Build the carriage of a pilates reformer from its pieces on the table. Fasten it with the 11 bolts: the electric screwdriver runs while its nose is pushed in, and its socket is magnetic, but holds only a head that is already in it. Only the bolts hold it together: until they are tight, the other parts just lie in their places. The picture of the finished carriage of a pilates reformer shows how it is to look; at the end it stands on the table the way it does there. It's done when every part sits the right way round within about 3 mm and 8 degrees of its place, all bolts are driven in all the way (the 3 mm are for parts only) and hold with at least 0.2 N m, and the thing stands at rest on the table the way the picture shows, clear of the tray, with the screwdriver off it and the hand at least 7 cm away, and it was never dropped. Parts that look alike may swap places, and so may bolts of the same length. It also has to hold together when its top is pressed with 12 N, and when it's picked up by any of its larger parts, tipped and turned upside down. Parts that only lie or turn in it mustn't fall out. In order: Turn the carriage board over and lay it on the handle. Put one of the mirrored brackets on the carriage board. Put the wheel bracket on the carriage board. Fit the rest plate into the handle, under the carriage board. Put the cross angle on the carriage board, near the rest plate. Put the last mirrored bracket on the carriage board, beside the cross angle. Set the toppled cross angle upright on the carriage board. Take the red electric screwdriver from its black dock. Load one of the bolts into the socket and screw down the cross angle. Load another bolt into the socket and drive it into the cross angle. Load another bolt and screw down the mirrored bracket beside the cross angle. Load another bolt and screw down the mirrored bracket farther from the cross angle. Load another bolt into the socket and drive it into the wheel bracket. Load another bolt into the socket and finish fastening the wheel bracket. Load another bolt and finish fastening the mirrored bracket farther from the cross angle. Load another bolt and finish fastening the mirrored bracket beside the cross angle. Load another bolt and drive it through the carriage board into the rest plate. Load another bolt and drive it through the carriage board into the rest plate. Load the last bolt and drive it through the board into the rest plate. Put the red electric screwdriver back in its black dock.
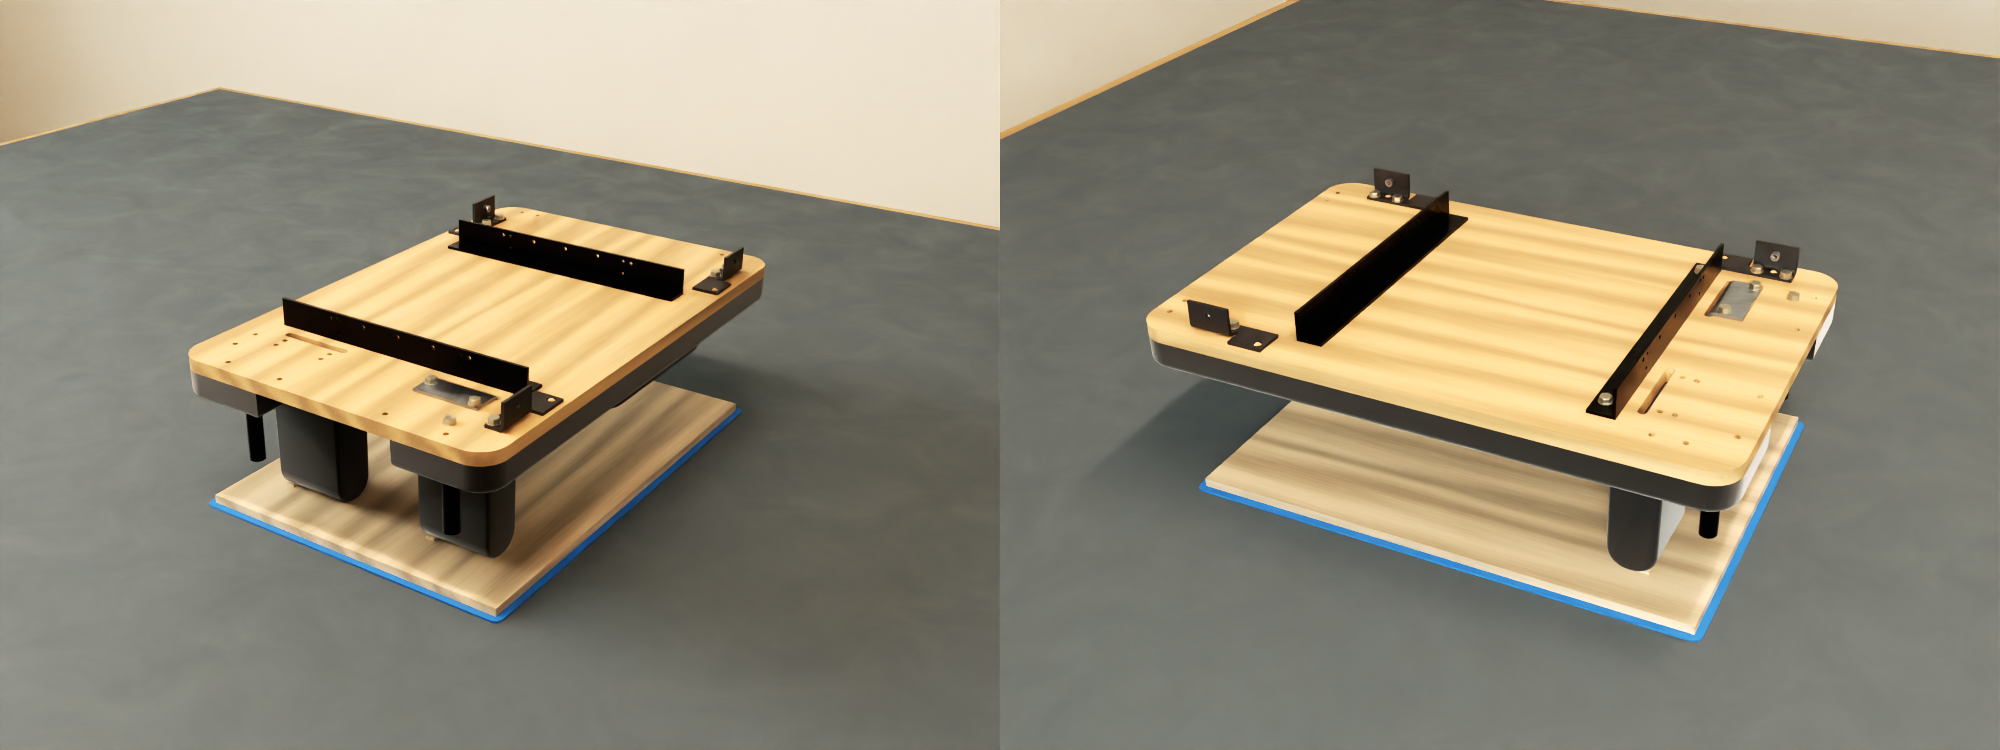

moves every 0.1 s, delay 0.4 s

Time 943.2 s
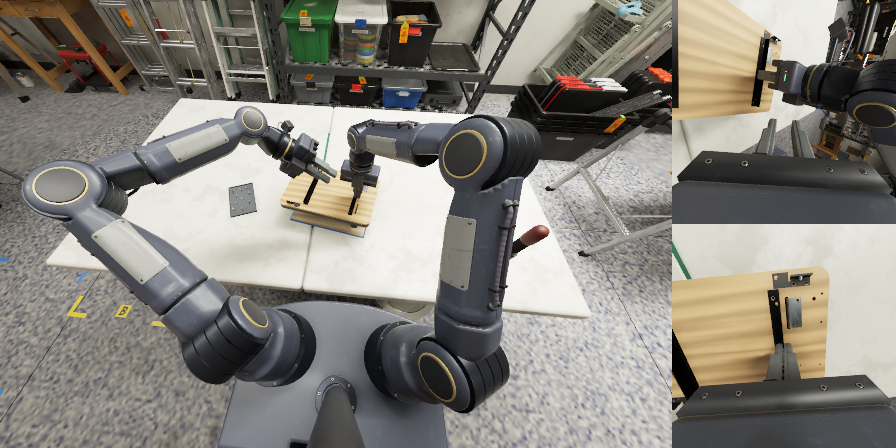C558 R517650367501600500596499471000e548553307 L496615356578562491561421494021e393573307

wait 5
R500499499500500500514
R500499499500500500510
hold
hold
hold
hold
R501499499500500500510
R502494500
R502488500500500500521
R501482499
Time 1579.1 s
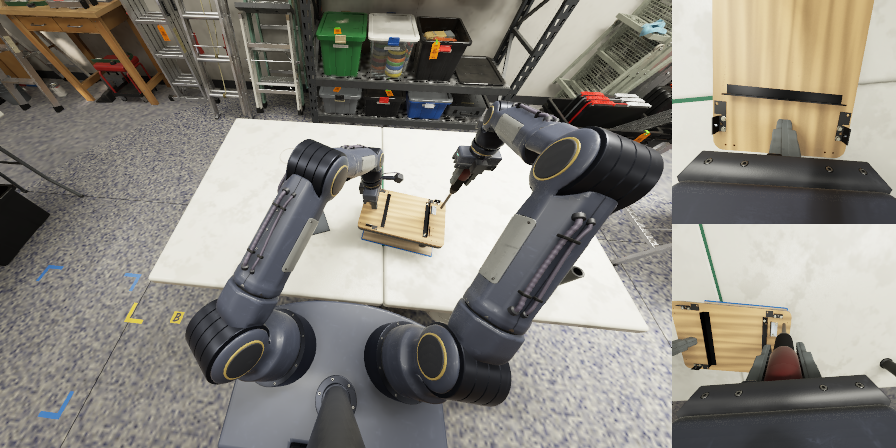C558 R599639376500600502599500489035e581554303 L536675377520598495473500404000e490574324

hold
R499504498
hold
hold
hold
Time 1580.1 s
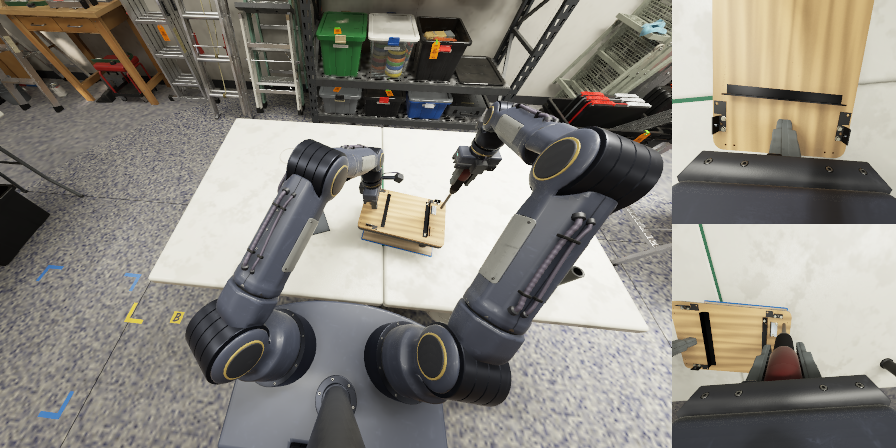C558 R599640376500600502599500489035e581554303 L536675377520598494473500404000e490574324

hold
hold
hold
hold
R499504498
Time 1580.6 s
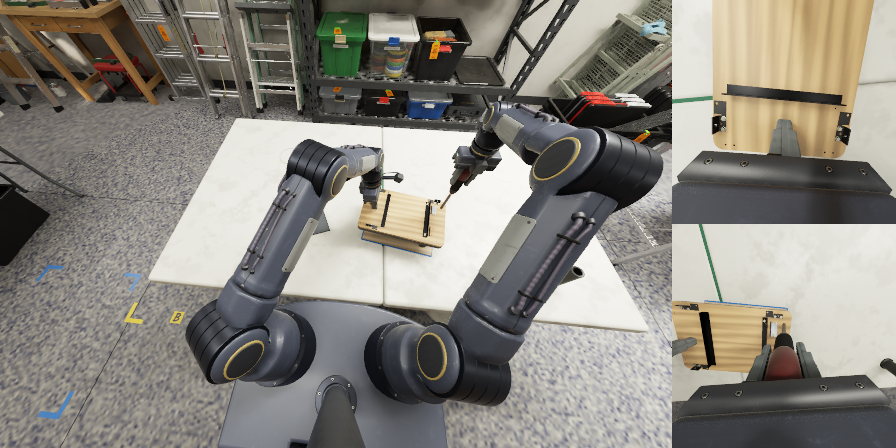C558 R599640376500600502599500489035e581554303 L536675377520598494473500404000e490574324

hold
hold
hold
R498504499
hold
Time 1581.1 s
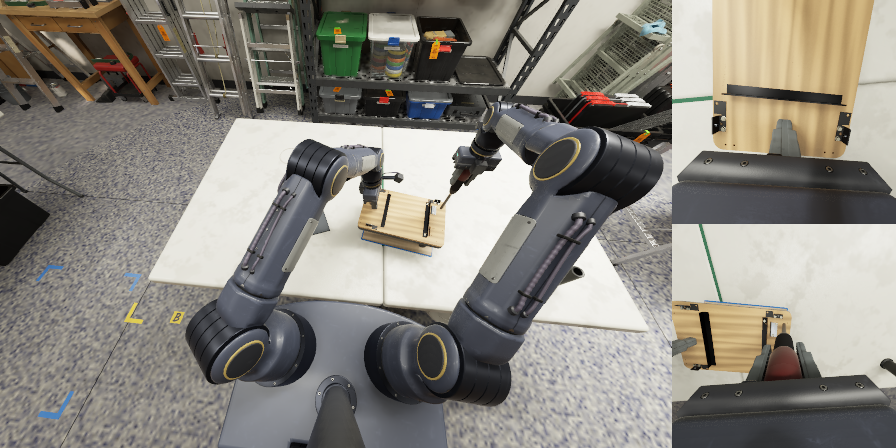C558 R599640376500600502599501489035e581554303 L536675377520598494473500404000e490574324

hold
R499504498
hold
L499504499
hold
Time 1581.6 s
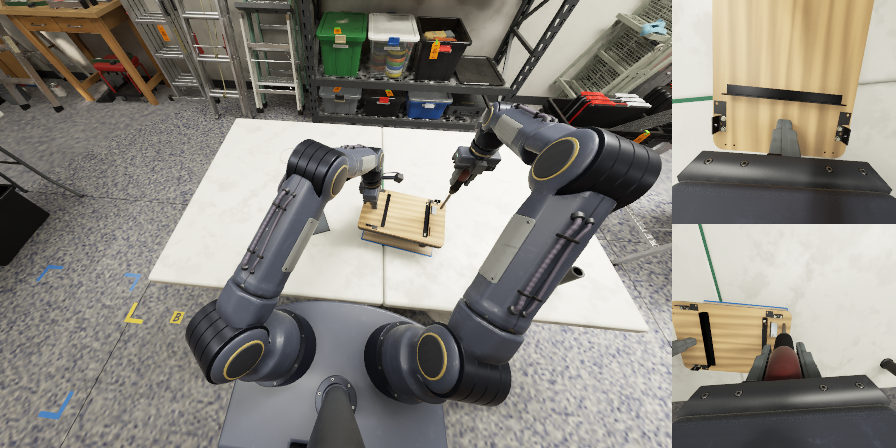C558 R599640376500600502599500489035e581554304 L536675377520598494473500404000e490574324

R499504499
L499504499
hold
hold
hold
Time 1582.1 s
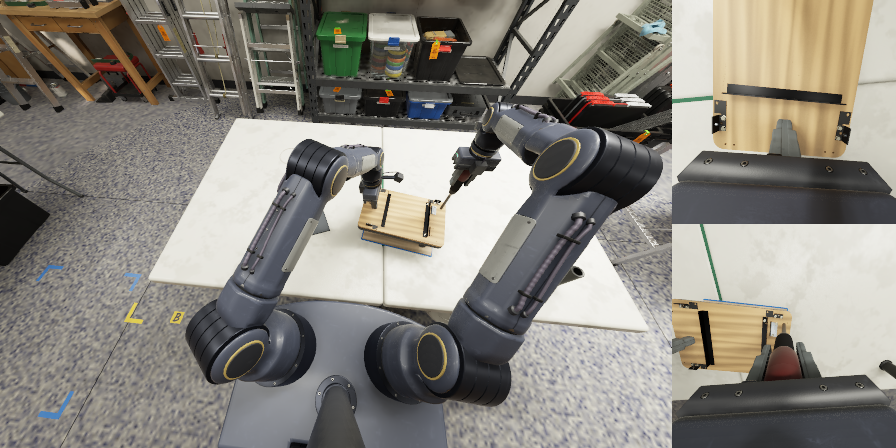C558 R600640376500600502600500491035e581554304 L536674377520598494473500404000e490574324

R498504498
hold
hold
hold
R499501499 L500503499
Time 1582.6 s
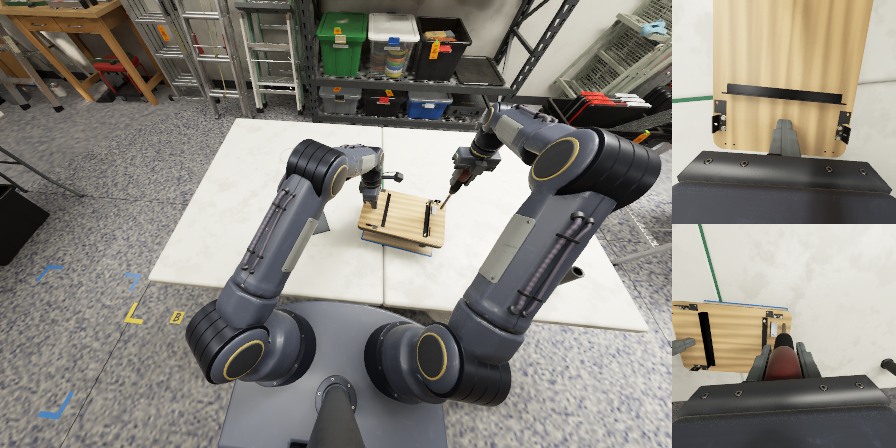C558 R600640376500600502599501489035e581554304 L536674377520598494473500404000e490574324

R499500499
R498501498
R498501498
R498500498
R499500499 L500504499
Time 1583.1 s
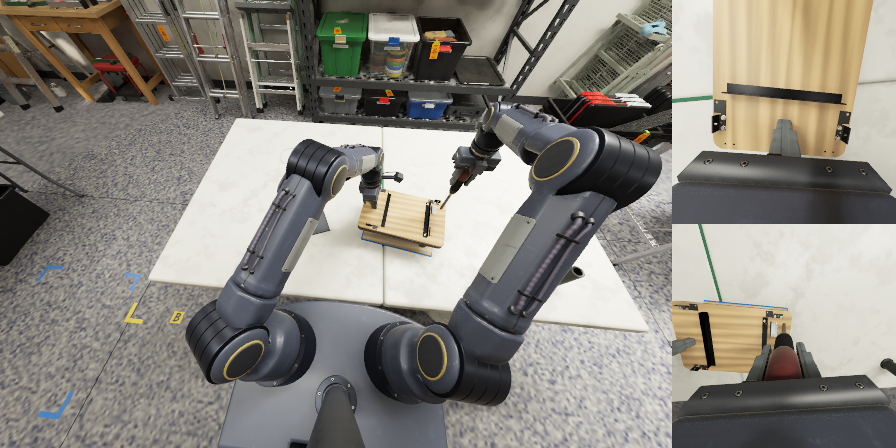C558 R600640376500600501599500489035e581554303 L536674377520598494473500404000e490574324

hold
L500503499
R498500498
hold
hold
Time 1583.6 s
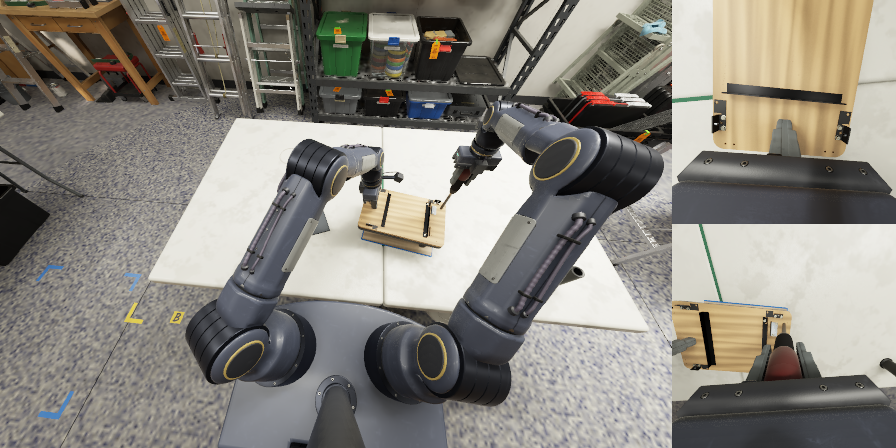C558 R599639376500600502599500489035e581553303 L535674377520598494473500404000e490574324

R499502499
R499503499
hold
R498503498
hold
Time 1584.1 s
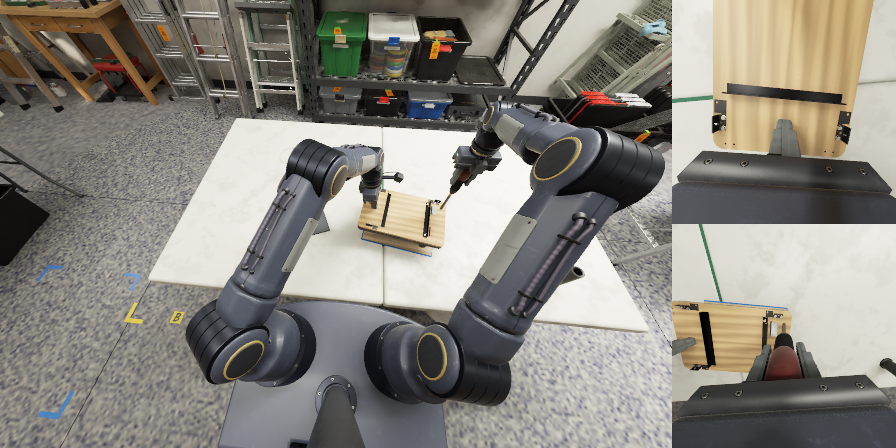C558 R599639375500600502599500489035e581553303 L535674377520598494473500404000e490574324

hold
hold
hold
hold
hold
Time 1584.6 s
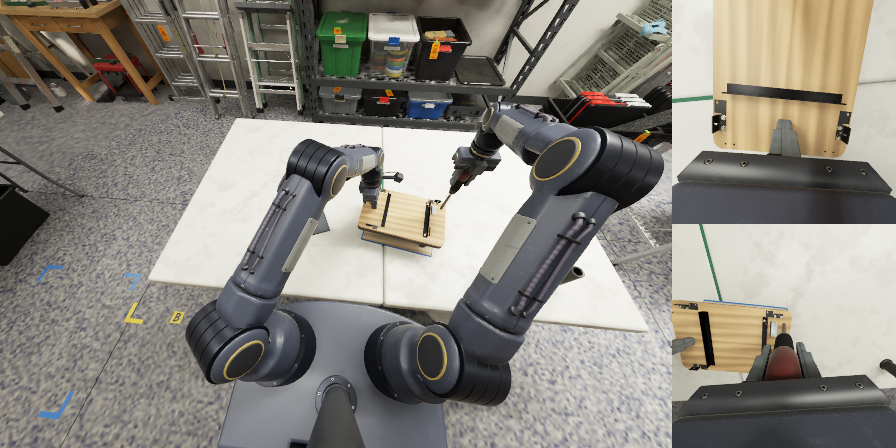C558 R599640375500600502600500490035e581553303 L536674377520598494473500404000e490574324

R499500499
hold
R499500498
R498499498
hold
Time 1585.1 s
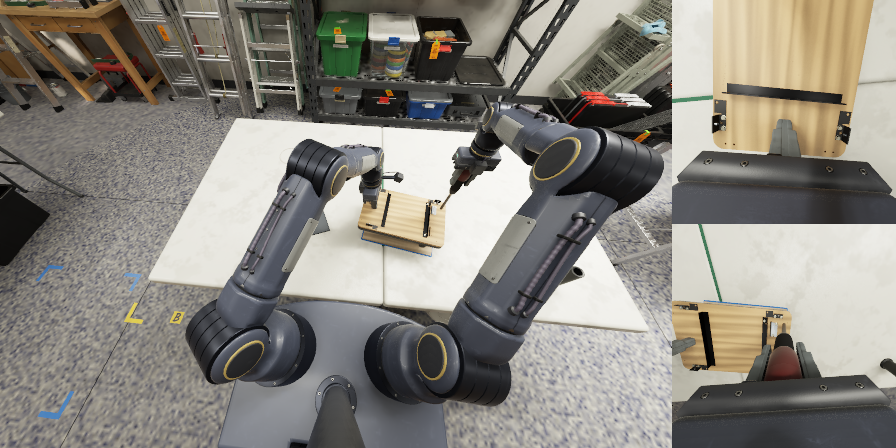C558 R599640375500600502599500489035e581553303 L536674377520598494473500404000e490574324

hold
hold
hold
hold
hold
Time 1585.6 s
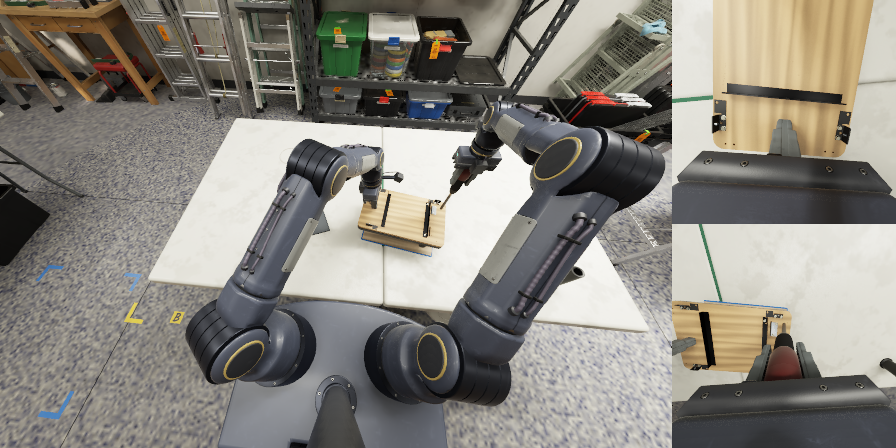C558 R599639375500600502599500489035e580553303 L535674377520598494473500404000e490574324

R499499499
R499498499
hold
hold
hold
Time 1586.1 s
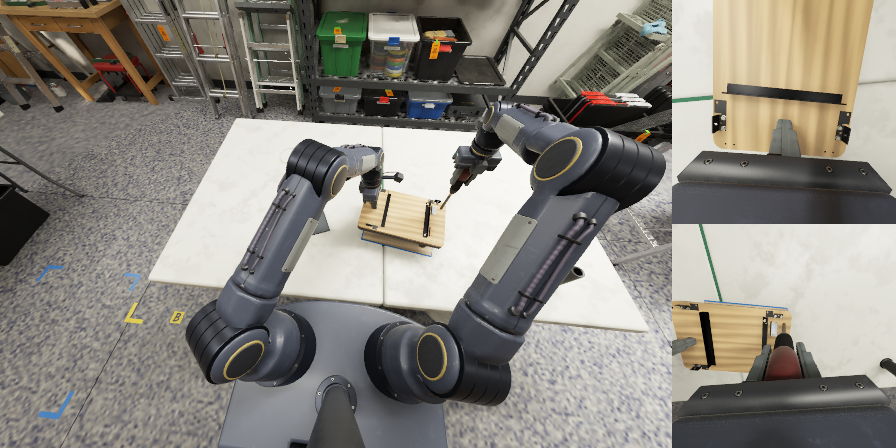C558 R599639375500600502599500489035e580553303 L535674377520598494473500404000e490574324

hold
hold
R498499499
hold
hold
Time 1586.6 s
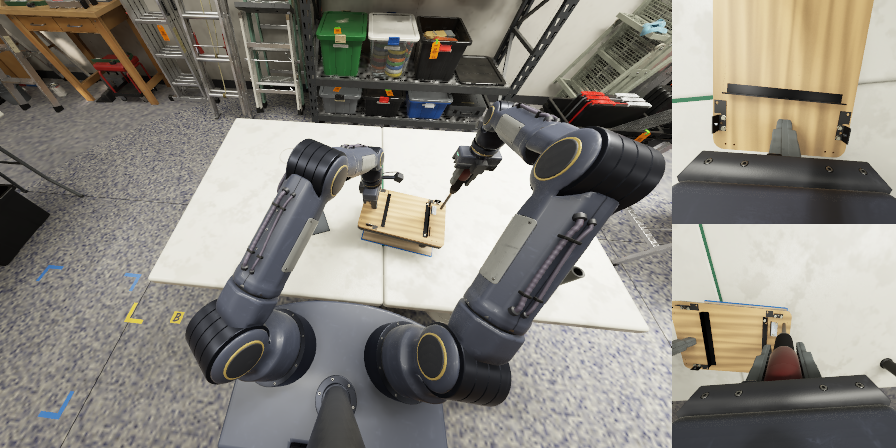C558 R599639375500600502599500489035e581553303 L535674377520598494473500404000e490574324

R499499498
hold
hold
hold
L499502499
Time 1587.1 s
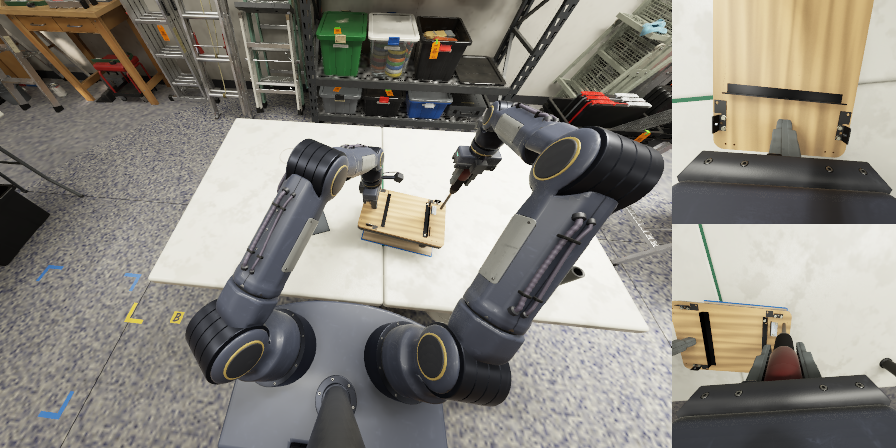C558 R599639375500600502599500489035e580553303 L535674377520598494473500404000e490574324

hold
hold
R498498499 L499503499
hold
hold
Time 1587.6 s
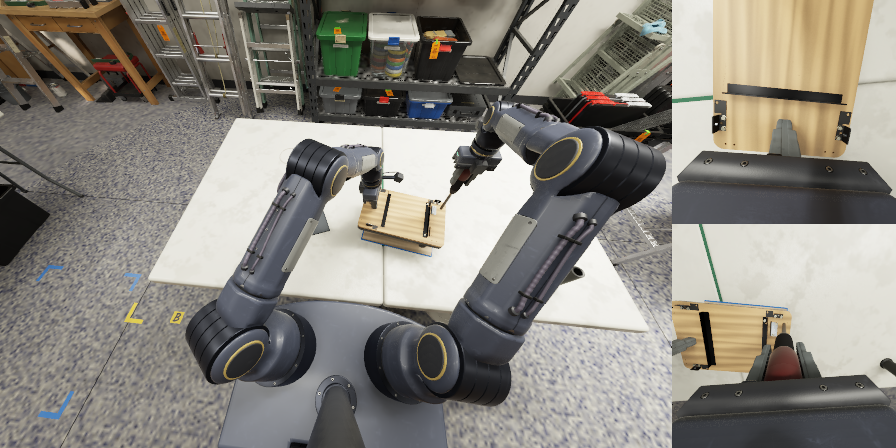C558 R599639375500600502599500489035e581553303 L535674377520598494473500404000e490574324

hold
R499499498
hold
hold
R499499499 L500502499
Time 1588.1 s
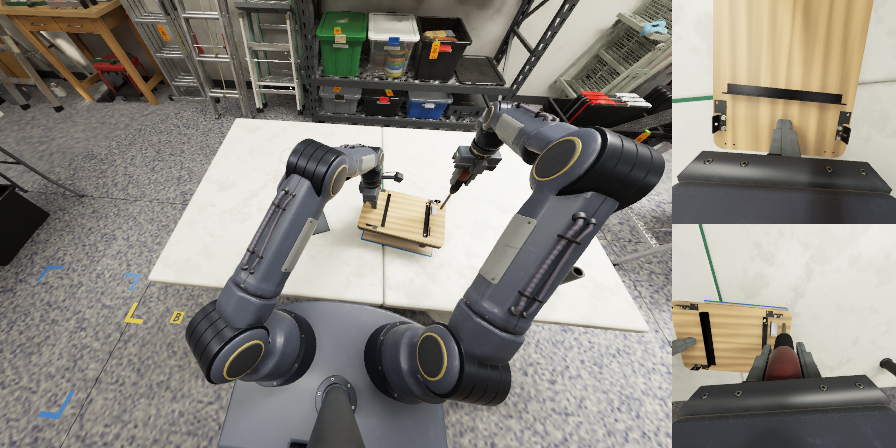C558 R599639375500600502599500489035e580553303 L535674377520598494473500404000e490574324

hold
R498498499
hold
hold
hold
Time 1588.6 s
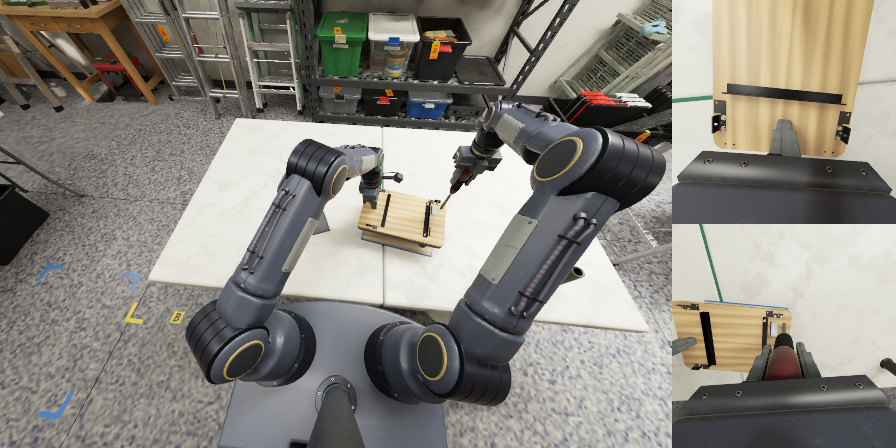C558 R599639375500600502599500489035e581553303 L535675377520598494473500404000e490574324

R499499498
hold
L500503499
hold
hold
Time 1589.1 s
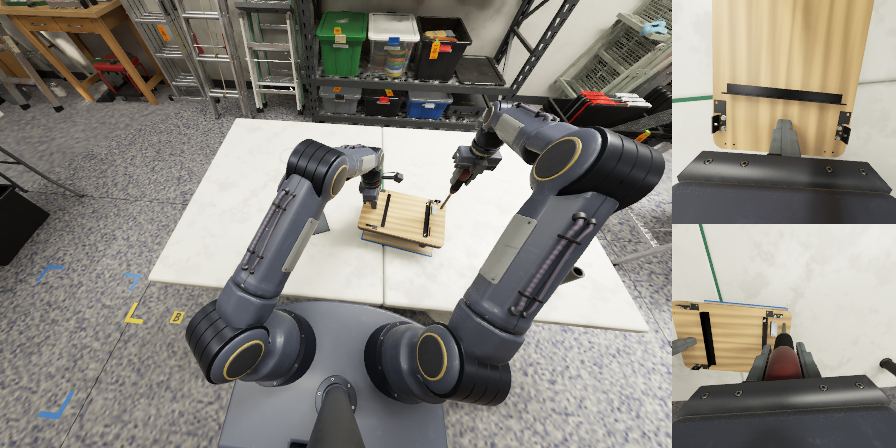C558 R599639375500600502599500489035e580553303 L535675377520598494473500404000e490574324

hold
hold
hold
hold
R499498499
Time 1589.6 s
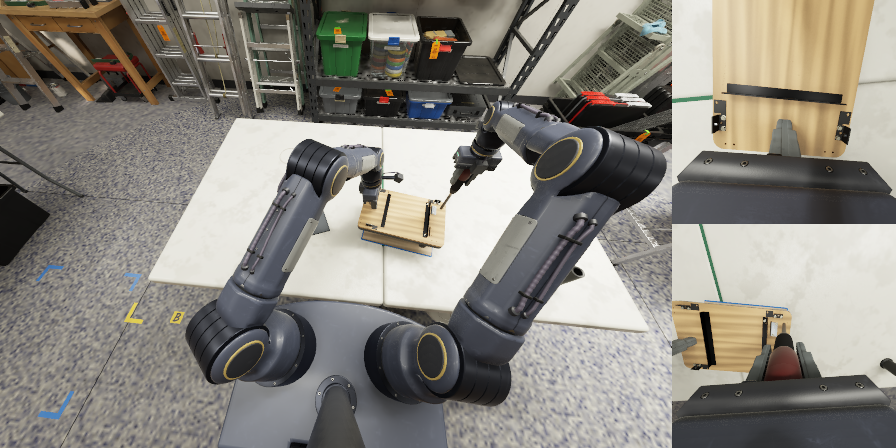C558 R599639375500600502599500489035e581553303 L535675377520598494473500404000e490574324

hold
hold
R498499499 L500502499
hold
hold
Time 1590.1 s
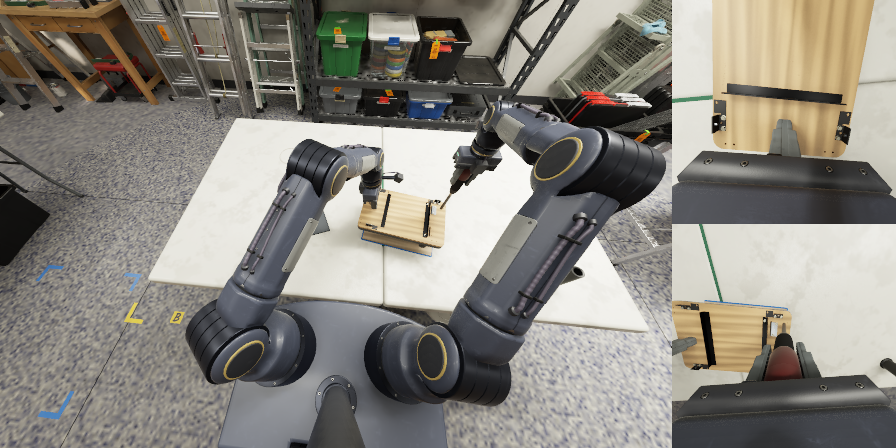C558 R599639375500600502599500489035e581553303 L535675377520598494473500404000e490574324

R499498498 L500503499
hold
R499499499
hold
hold
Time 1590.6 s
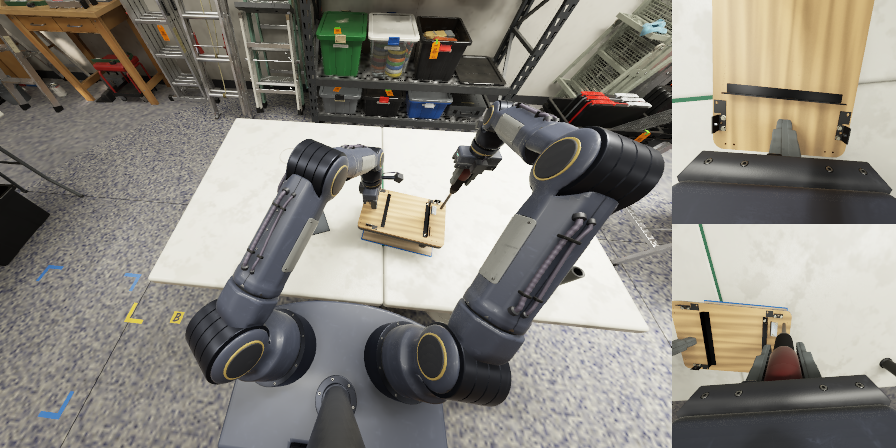C558 R599639375500600502599500489035e580553303 L535675377520598494473500404000e490574324

hold
hold
hold
hold
R498498498
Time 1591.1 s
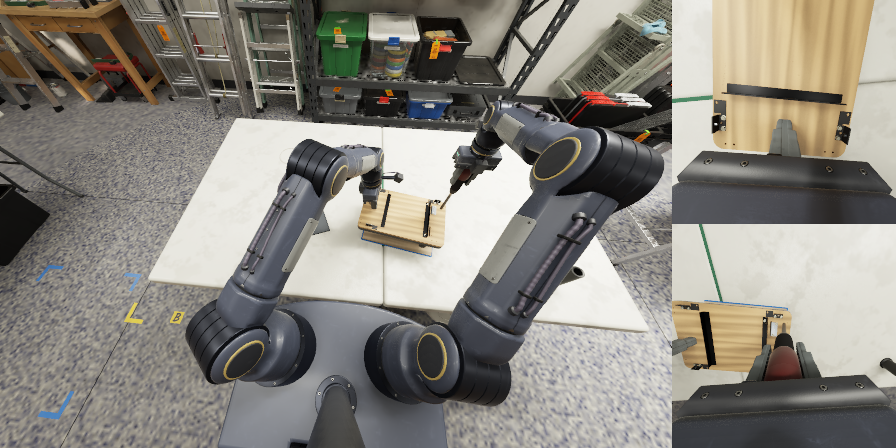C558 R599639375500600502599500489035e581553303 L535675377520598494473500404000e490574324

hold
hold
R499499499
hold
L500502499
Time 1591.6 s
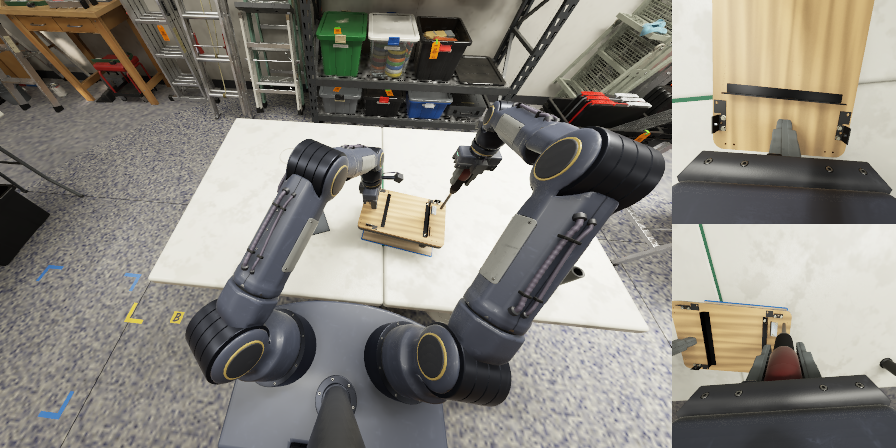C558 R599639375500600502599500489035e581553303 L535675377520598494473500404000e490574324

L500501499
L500500499
L500497499
R499498498 L500493499
L499487499
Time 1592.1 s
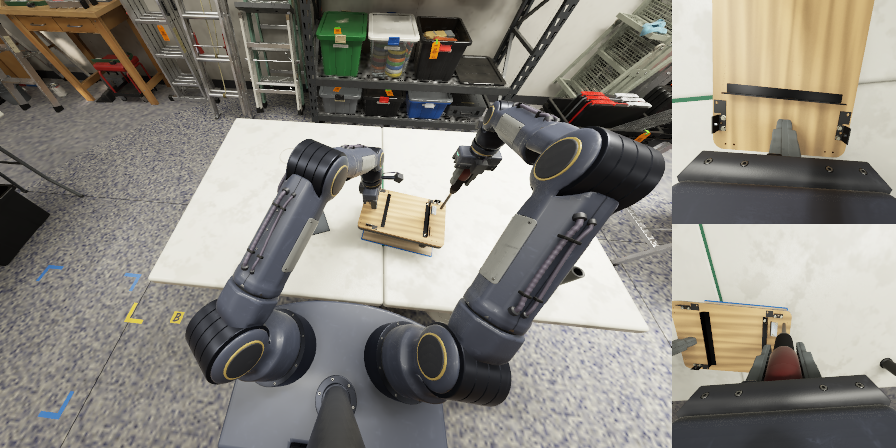C558 R599639375500600502599500489035e581553303 L535675377520598494473500404000e490574324

L499482498
L499481499
R498498499 L499482499
L499487500
R498499499
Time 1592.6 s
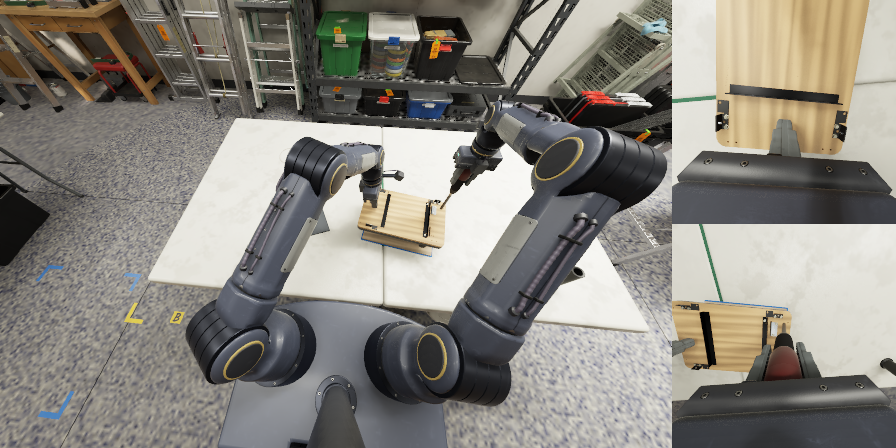C558 R599639375499600502599501489035e580553302 L535671376520598494473500404000e489572323

hold
hold
hold
hold
hold
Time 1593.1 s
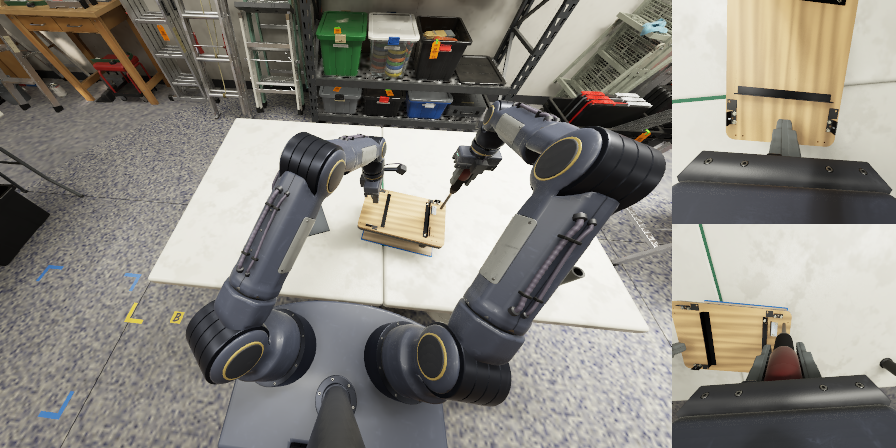C558 R599639375500600502599500489035e580553302 L535665376520598494473500404000e488569321

hold
R499498498
hold
hold
hold
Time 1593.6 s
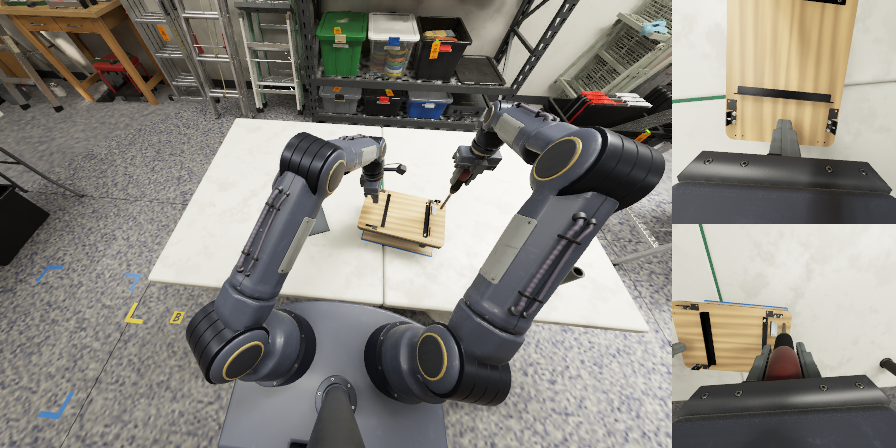C558 R599639375500600502599500489035e580553302 L535665376520598494473500404000e488569321

hold
R498499499
hold
hold
hold
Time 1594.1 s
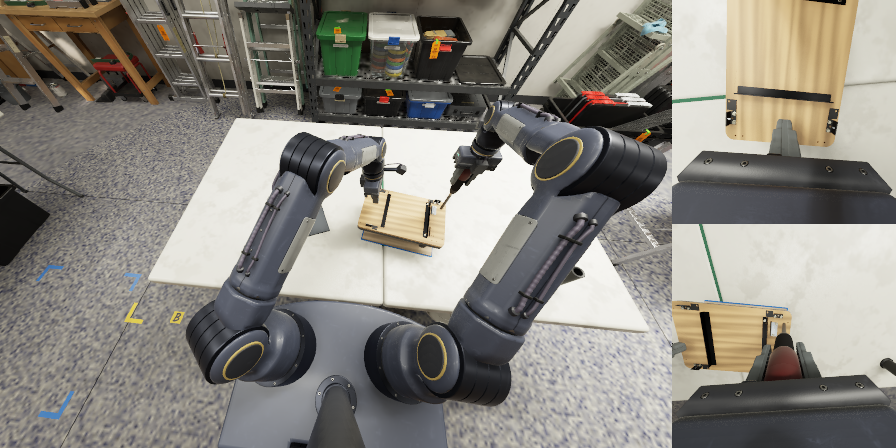C558 R599639375500600502599501489035e580553302 L535665376520598494473500404000e488569321

hold
R499498498
hold
hold
hold
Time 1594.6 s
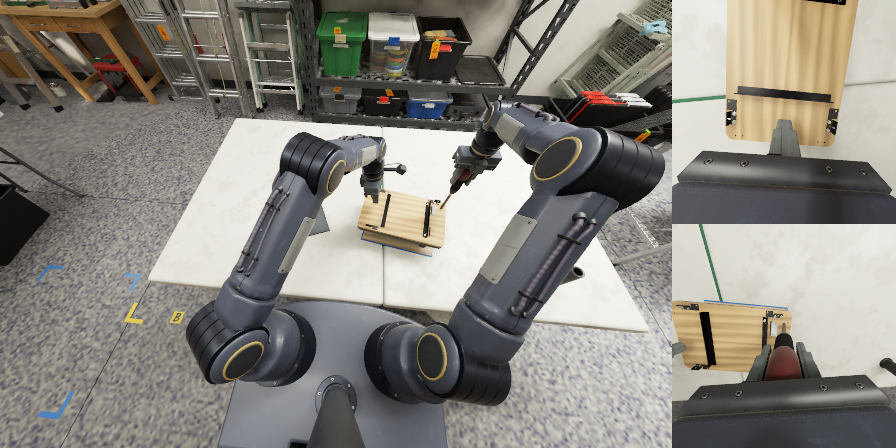C558 R599639375500600502599500489035e580553302 L535665376520598494473500404000e488569321

hold
hold
hold
R498499499
hold
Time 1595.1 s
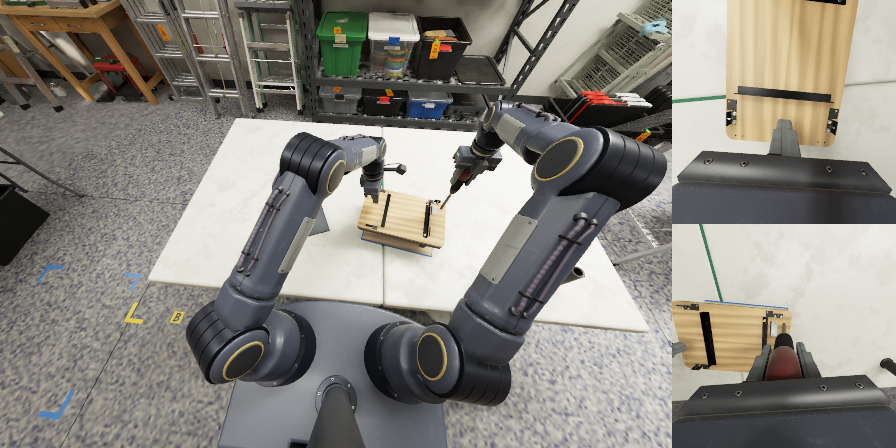C558 R599639375500600502599501489035e580553302 L535665376520598494473500404000e488569321

hold
R499498498
hold
hold
R498499499
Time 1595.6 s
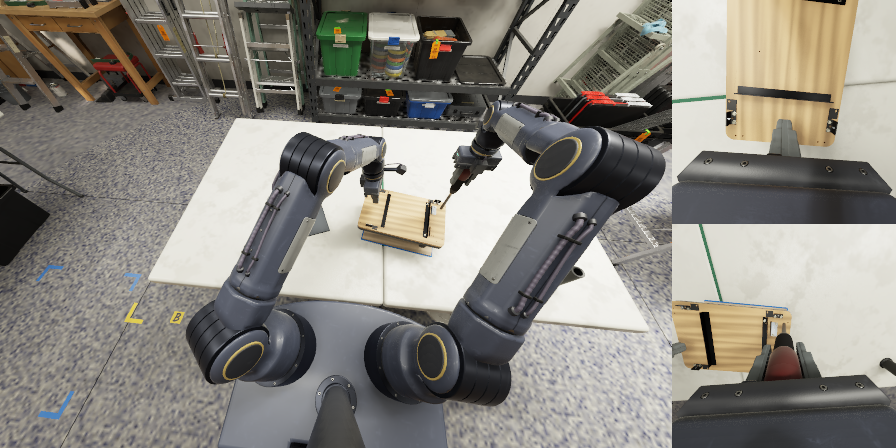C558 R599639375500600502599500489035e580553302 L535665376520598494473500404000e488569321

hold
hold
R499498498
hold
hold
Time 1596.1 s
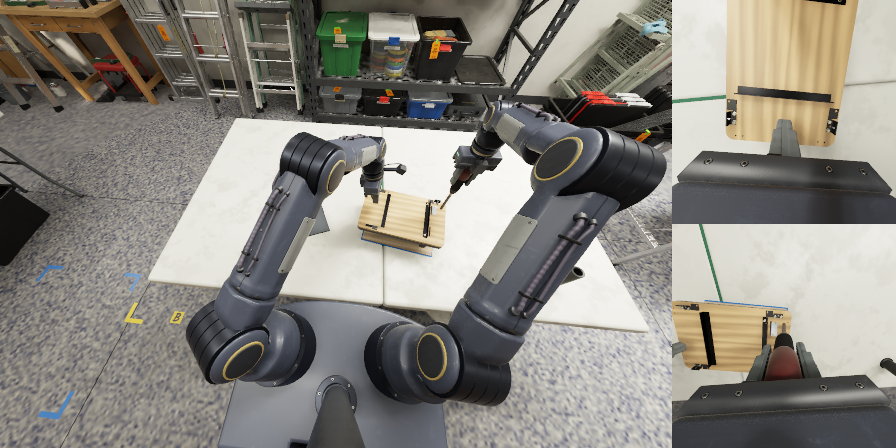C558 R599639375500600502599500489035e580553302 L535665376520598494473500404000e488569321

hold
hold
hold
R498499499
hold
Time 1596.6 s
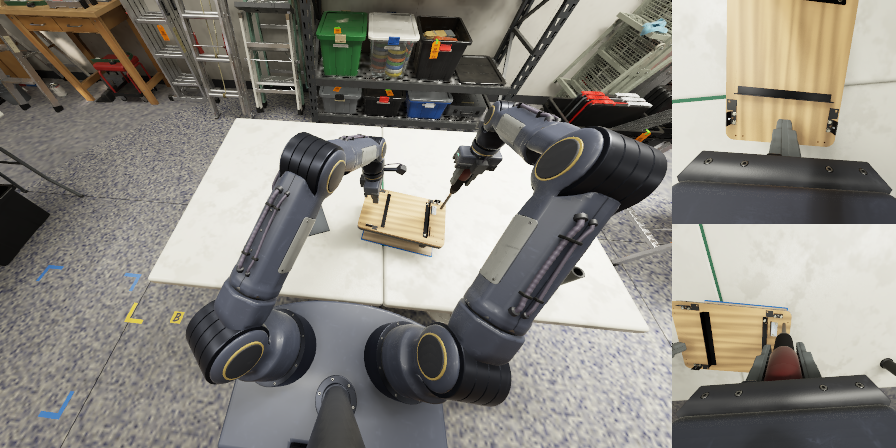C558 R599639375500600502599501489035e580553302 L535665376520598494473500404000e488569321

hold
hold
R499498498
hold
hold
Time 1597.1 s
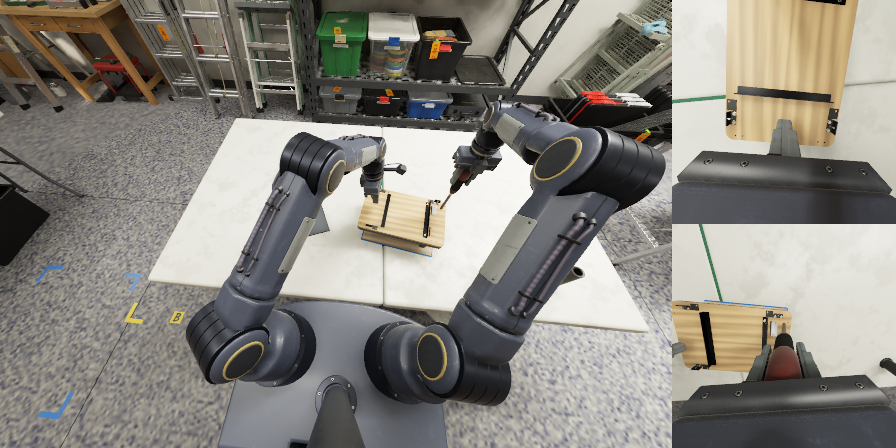C558 R599639375500600502599500489035e580553302 L535665376520598494473500404000e488569321

hold
hold
R498499499
hold
hold
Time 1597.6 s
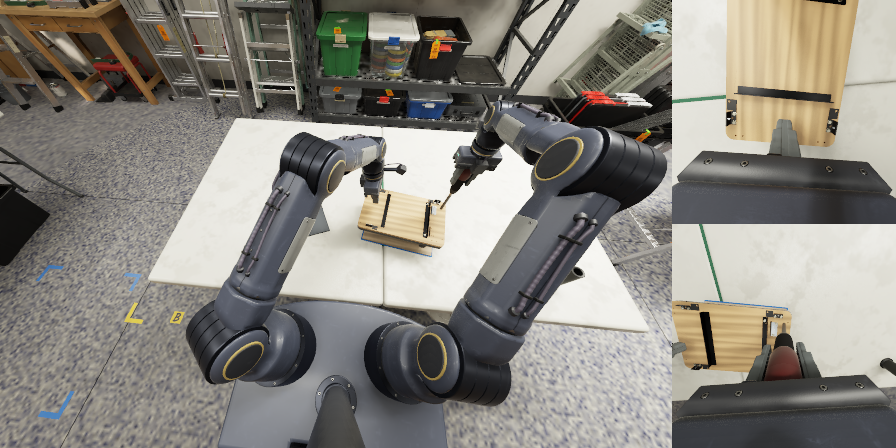C558 R599639375500600502599501489035e580553302 L535666376520598494473500404000e488569321

R499498498
hold
hold
R498499499
hold
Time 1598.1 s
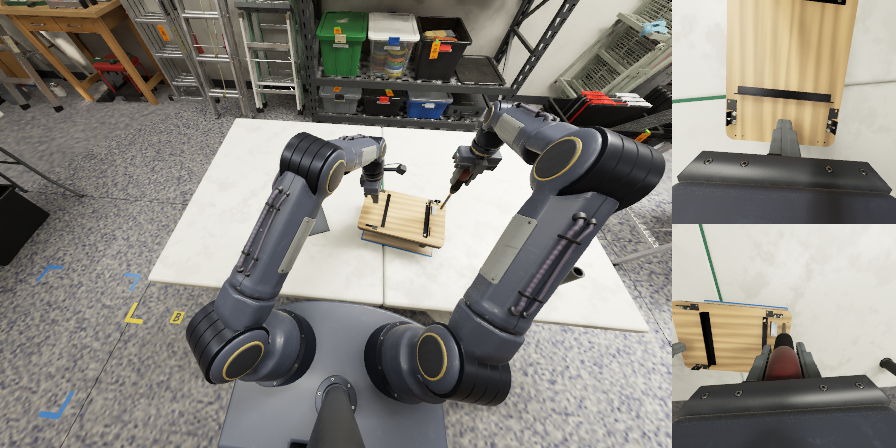C558 R599639375500600502599500489035e580553302 L535665376520598494473500404000e488569321

R498498499
hold
hold
hold
hold
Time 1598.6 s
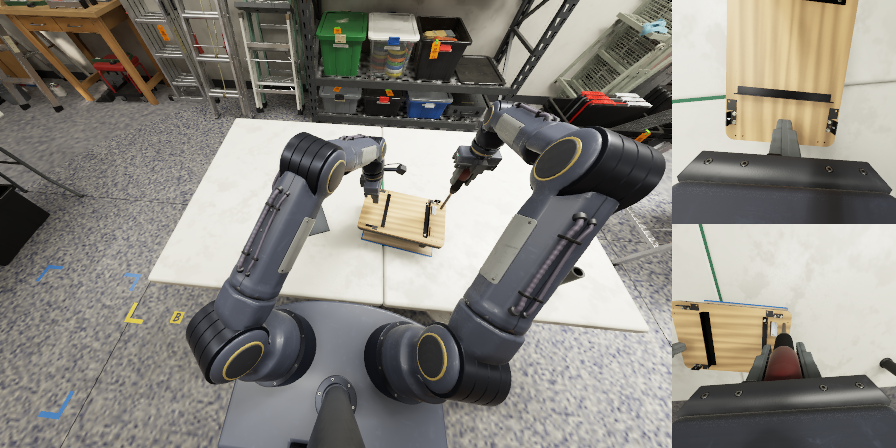C558 R599639375500600502599500489035e580553302 L535665376520598494473500404000e488569321

hold
hold
hold
hold
R499499498
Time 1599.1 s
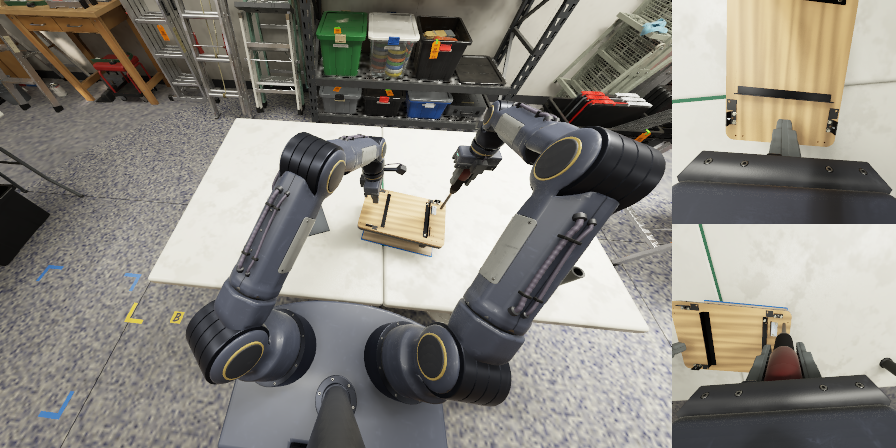C558 R599639375500600501599500489035e580553302 L535665376520598494473500404000e488569321

hold
hold
R498498499
hold
hold
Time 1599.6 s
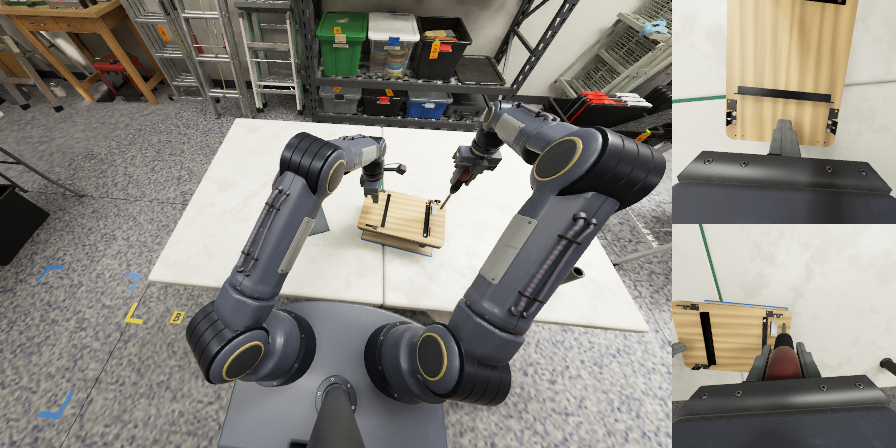C558 R599639375500600502599500489035e580553302 L535665376520598494473500404000e488569321

hold
hold
R499499498
hold
hold
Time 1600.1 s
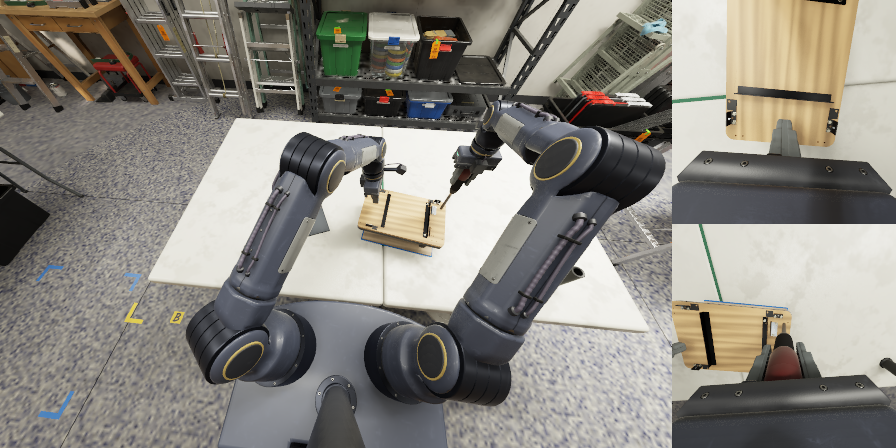C558 R599639375500600501599500489035e580553302 L535666376520598494473500404000e488569321

R499498499
hold
hold
R498499498
hold
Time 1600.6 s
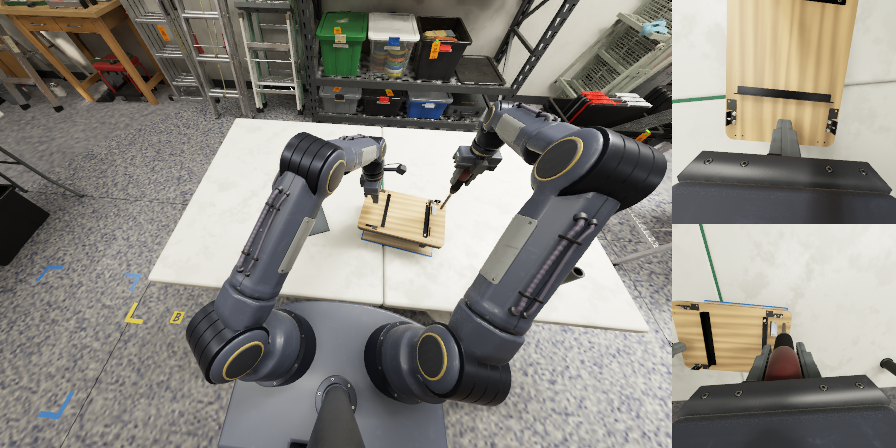C558 R599639375500600502599500489035e580553302 L535665376520598494473500404000e488569321

R498498499
R499498499
hold
hold
hold
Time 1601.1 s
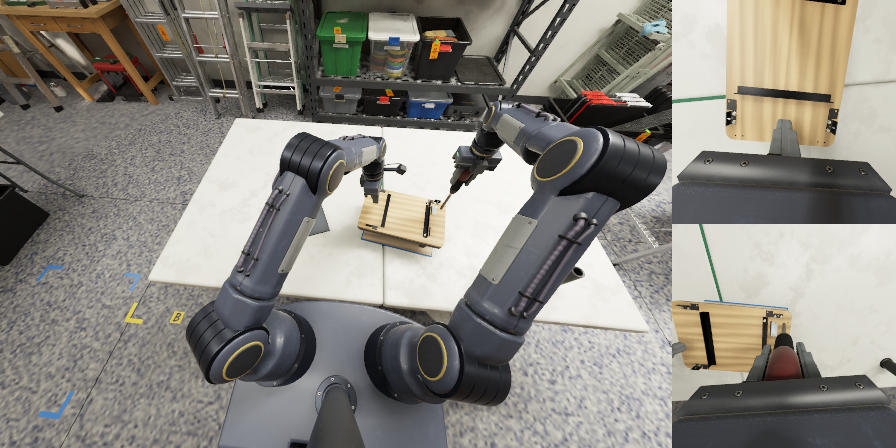C558 R599639375500600502599500489035e580553302 L535665376520598494473500404000e488569321

hold
hold
hold
hold
hold
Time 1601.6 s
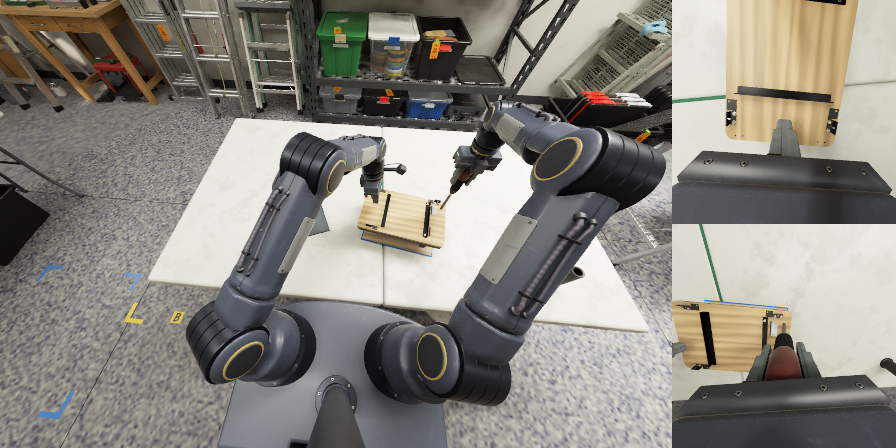C558 R599639375500600502599501489035e580553302 L535665376520598494473500404000e488569321

hold
hold
R498499498
hold
R499498499499500501500
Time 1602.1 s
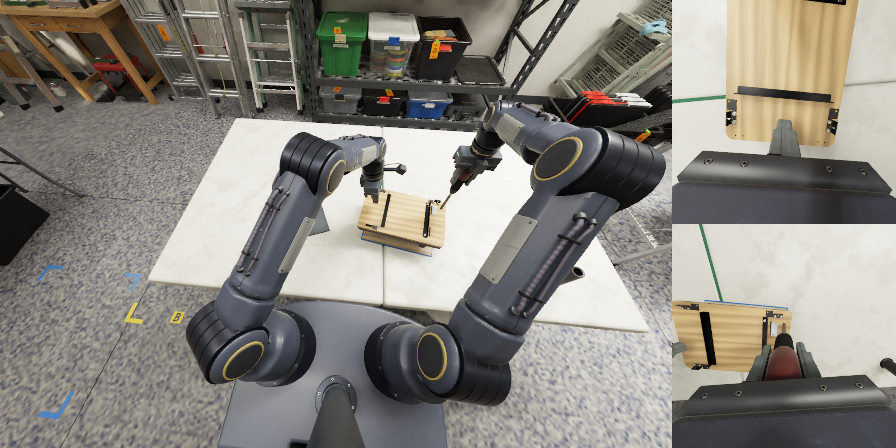C558 R599639375500600502599501489035e580553302 L535665376520598494473500404000e488569321

R499498499
hold
R498499498
hold
R498498498
